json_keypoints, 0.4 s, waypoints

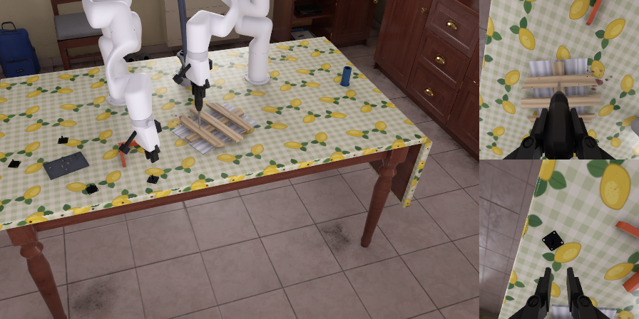R 613 -282 862, 3 10 -99, -91 -41 -7, 22. L 431 -55 981, 1 -1 -100, -93 -38 0, 31. Camera 1942 -414 1961, -72 25 -65, 31 95 3
{"right": {"points": [610.2, -294.1, 980.9, 632.3, -273.1, 862.9, 594.2, -290.3, 860.2]}, "left": {"points": [429.8, -54.2, 1100.7, 407.0, -65.0, 980.6, 454.1, -45.7, 980.7]}}

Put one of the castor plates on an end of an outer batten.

{"right": {"points": [637.5, -289.9, 943.4, 655.4, -279.6, 823.4, 619.2, -300.6, 823.4]}, "left": {"points": [429.2, -53.7, 1098.9, 420.7, -58.8, 978.9, 439.2, -51.2, 979.0]}}
